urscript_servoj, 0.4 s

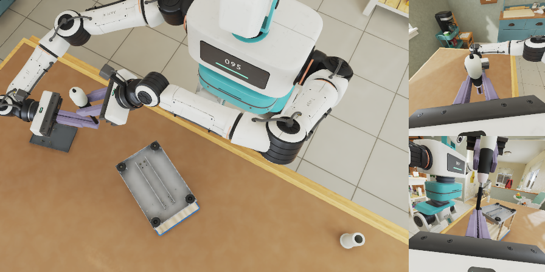R joints 75 55 -88 48 -14 115 -109, 435 -304 224, -33 93 -12, 94 34 0, 2. L joints 116 -4 -93 84 -86 39 28, 430 -293 355, 28 -75 -61, -94 -34 -1, 29. Torso joints 315. Base. Camera 624 176 1220, -30 -16 -94, -49 87 0
servoj([1.3022, 0.9678, -1.5419, 0.8347, -0.2377, 2.0006, -1.9007]) # right
rq_move(252) # right
servoj([2.0225, -0.0733, -1.6223, 1.4677, -1.5053, 0.6793, 0.4935]) # left
rq_move(197) # left
set_torso([0.315])
set_base([0.000, 0.000, 0.0000])

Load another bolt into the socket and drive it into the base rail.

servoj([1.2919, 0.9641, -1.5534, 0.8320, -0.2316, 1.9991, -1.9197]) # right
rq_move(255) # right
servoj([2.0188, -0.0767, -1.6290, 1.4691, -1.5065, 0.6815, 0.4935]) # left
rq_move(255) # left
set_torso([0.316])
